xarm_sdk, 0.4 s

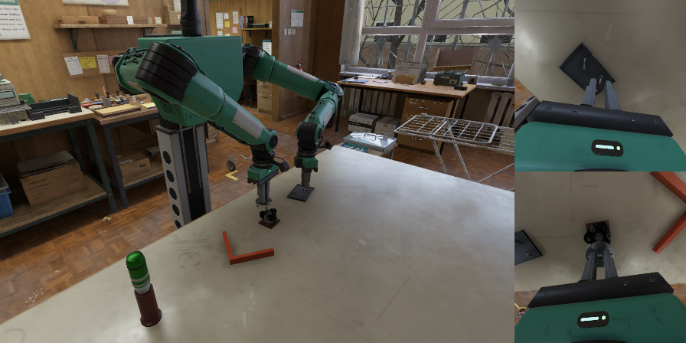R 455 -58 92, 2 -1 -100, 12 -99 1, 14. L 471 163 62, 0 0 -100, 82 -58 0, 16. Base. Camera 1014 -663 602, -62 64 -45, 72 69 -2
right.set_servo_cartesian([454.6, -58.1, 91.7, 179.2, -0.8, 7.1])
right.set_gripper_position(110)
left.set_servo_cartesian([471.0, 163.3, 61.6, -180.0, 0.1, 54.7])
left.set_gripper_position(126)
base.move(0.0, 0.0, 0.0)

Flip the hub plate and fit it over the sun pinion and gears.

right.set_servo_cartesian([479.1, -55.9, 87.0, 179.5, -0.4, 7.7])
right.set_gripper_position(0)
